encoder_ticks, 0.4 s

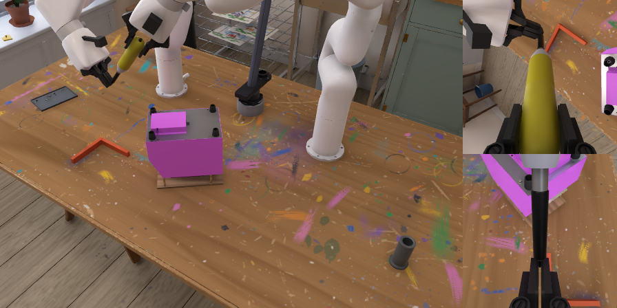R joints -35 -18 20 135 47 81 -122, 424 -257 262, 0 67 -74, 100 0 0, 2. L joints 57 -9 -10 110 13 44 -112, 424 -99 418, 25 -54 -80, -39 71 -59, 33. Camera 1132 648 928, -63 -41 -66, -55 84 1
1645,1844,2278,3580,2580,2975,658,2,2697,1949,1937,3296,2200,2554,776,33

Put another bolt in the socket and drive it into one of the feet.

1649,1832,2288,3576,2567,2967,677,0,2677,1983,1953,3233,2185,2634,987,0
